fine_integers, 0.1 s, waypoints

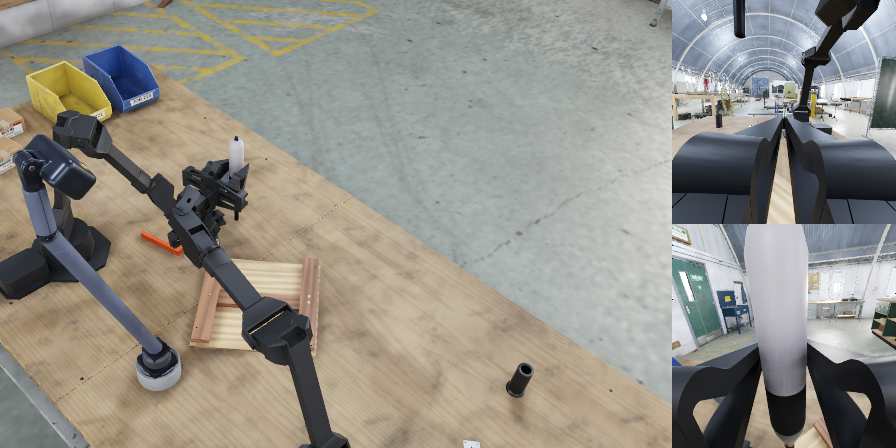R 292 43 445, 97 22 -1, 22 -98 0, 32. L 242 68 214, -13 -97 20, -99 13 -2, 2. Camera -453 -778 1339, 59 43 -69, 66 -74 10
29233,4255,44472,-21171,-2375,-20895,3200,24200,6804,21400,9646,-11286,12064,179

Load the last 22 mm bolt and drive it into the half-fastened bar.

29322,4361,44537,-21140,-2384,-20910,2221,25379,6666,21598,10046,-10468,12817,0
